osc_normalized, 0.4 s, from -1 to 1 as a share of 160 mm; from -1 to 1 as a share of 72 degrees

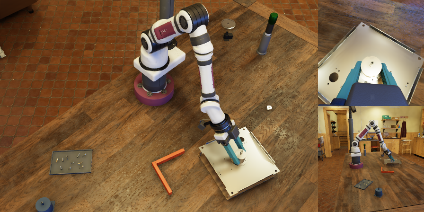R 465 -31 832, 59 13 -79, 21 -98 0, 40. Camera 673 -657 1880, -42 44 -79, 70 71 2

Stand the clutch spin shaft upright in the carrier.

[0.001, 0.002, -0.012, -0.003, 0.001, 0.000, -0.40]
